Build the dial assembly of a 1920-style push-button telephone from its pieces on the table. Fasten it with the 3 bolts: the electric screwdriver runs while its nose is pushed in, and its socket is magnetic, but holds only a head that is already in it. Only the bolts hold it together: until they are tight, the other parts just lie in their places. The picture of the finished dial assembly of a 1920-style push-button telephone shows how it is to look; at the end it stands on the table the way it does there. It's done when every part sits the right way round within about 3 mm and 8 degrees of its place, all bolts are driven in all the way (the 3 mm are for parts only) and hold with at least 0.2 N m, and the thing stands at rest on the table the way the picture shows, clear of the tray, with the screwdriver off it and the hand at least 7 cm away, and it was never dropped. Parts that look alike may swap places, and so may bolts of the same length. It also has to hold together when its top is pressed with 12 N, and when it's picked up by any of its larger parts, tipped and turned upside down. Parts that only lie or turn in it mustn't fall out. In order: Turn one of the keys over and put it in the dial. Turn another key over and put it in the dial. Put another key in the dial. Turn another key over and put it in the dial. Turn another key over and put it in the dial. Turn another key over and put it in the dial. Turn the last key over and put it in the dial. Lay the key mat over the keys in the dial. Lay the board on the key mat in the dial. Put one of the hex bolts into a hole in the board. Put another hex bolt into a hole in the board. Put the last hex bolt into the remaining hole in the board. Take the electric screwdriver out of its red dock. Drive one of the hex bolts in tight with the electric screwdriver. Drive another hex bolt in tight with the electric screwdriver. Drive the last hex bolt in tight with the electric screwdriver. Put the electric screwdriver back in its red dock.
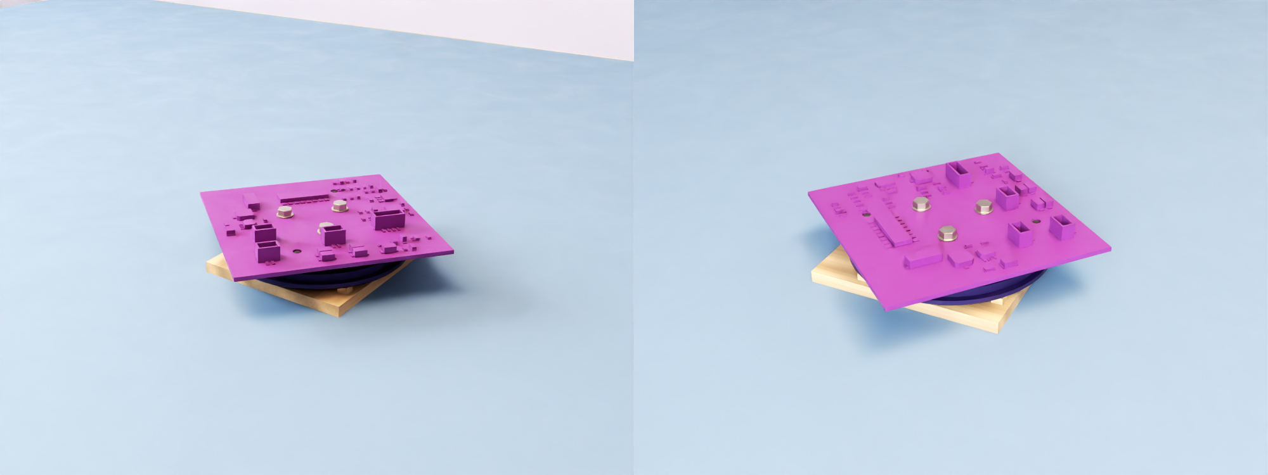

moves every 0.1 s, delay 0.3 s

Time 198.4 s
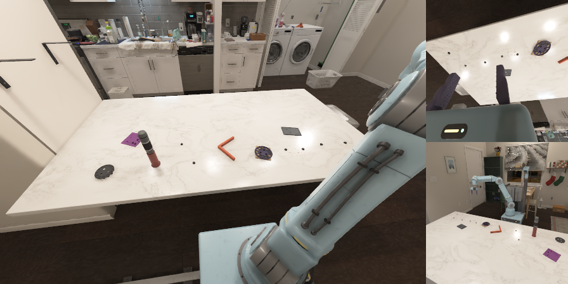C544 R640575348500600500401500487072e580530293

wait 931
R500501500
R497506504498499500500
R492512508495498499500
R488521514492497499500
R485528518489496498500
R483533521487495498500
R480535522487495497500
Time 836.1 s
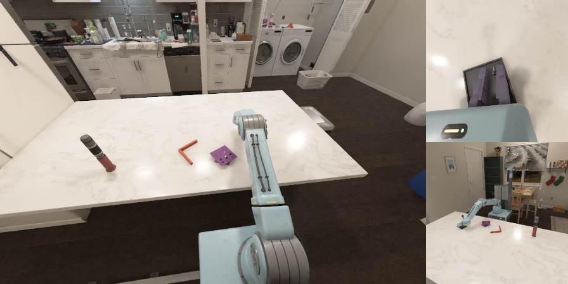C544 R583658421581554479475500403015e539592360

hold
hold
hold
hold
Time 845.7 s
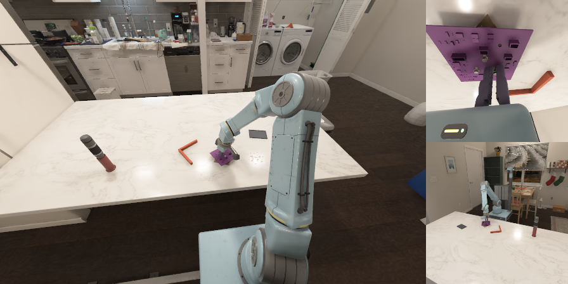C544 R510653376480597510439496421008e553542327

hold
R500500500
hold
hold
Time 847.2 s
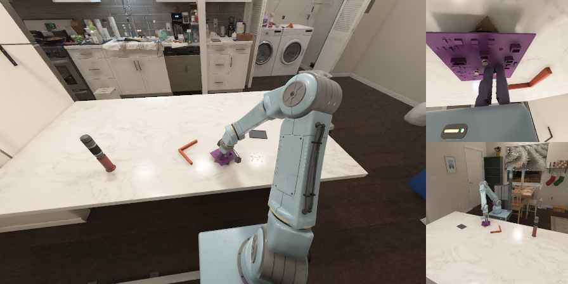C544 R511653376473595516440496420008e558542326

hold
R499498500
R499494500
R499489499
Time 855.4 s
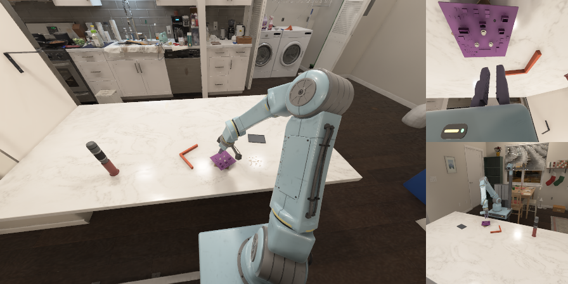C544 R510646375473595516440496420013e559539321

R500466500e500457512
R500468500500500500500e500455515
R500471499e500456518
R501474499e501457520
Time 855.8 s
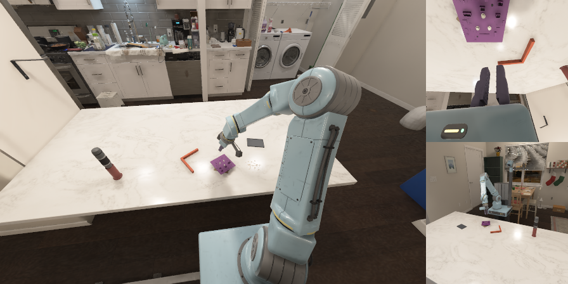C544 R510640375473595516440496420013e559537318

R501480500e501461522
R501485500e501466523
R500491499e501473521
R500497499e500481519
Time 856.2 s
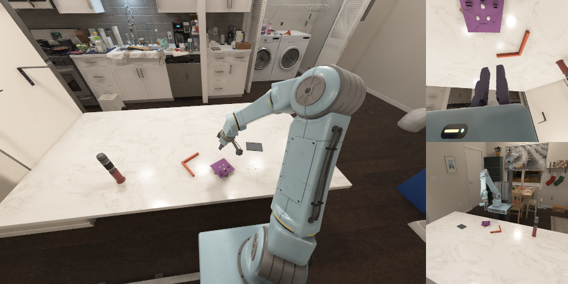C544 R510639375473595516440496420013e558536317

Re500488514
hold
hold
hold
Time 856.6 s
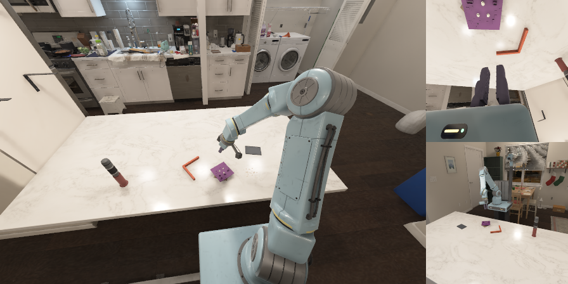C544 R511647375473595516440496420013e559539322

hold
hold
hold
hold
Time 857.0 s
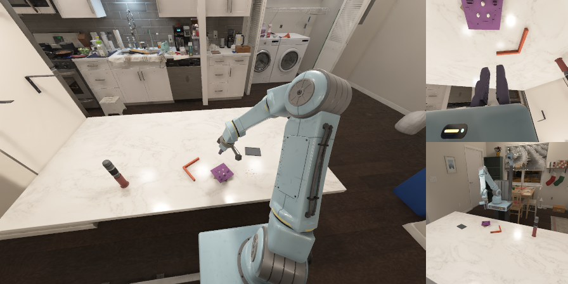C544 R511648375473595516439496420013e559540322

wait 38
R495499499499498499500
R485497497499494498500
R473496494498490497500
R465495492498487495500
R460494491498485494500
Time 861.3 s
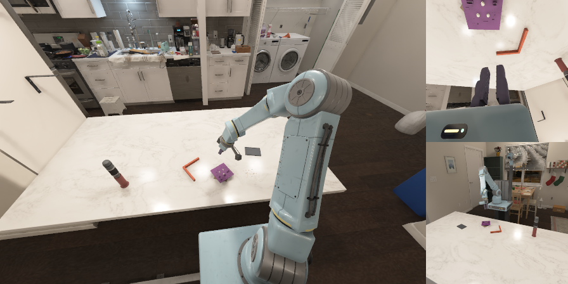C544 R509647375473595515441496419013e557540323

R459493491498484494500
R459492492498483494537
R459492493498483493500
R459492493499483493500
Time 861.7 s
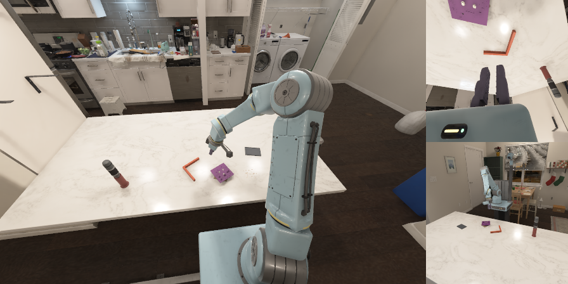C544 R493645371478597507459498409013e546541325

R459492492500484494500
R460492492500484494500
R459491492500483494500
R461493493501484494500
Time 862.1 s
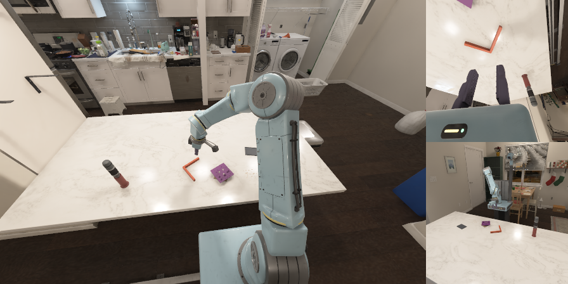C544 R476641368487599501484499401049e534543327

R466494494501487495500
R474495495501490496500
R483497497501493497500
R491499499
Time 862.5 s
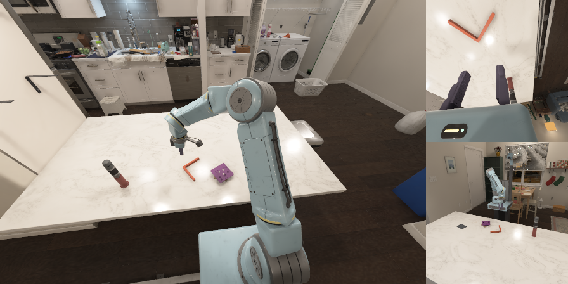C544 R458638364497600500508500400050e521547329

R496500500500499500500
hold
hold
hold
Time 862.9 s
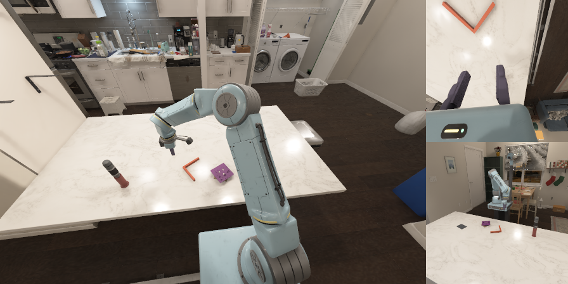C544 R452637363500600501516501401050e516549328

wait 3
B500501500
B500506500
B500515500
B500525500
B500535500
